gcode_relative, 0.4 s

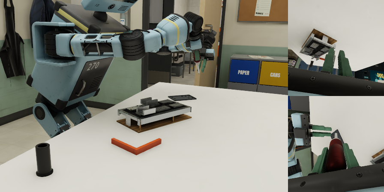R 579 163 290, 0 66 -75, 34 -71 -62, 34. L 581 283 200, 0 -61 -79, 100 -4 3, 12. Base. Camera 851 -1163 422, -37 89 -25, 92 39 2

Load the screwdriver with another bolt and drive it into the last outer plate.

T1 G91 G1 X-25.6 Y-49.7 Z7.5 A-10.9 B0.2 C-0.1 S0.5
T2 G91 G1 X-12.2 Y26.5 Z4.5 A4.2 B-7.3 C-10.8 S11.8
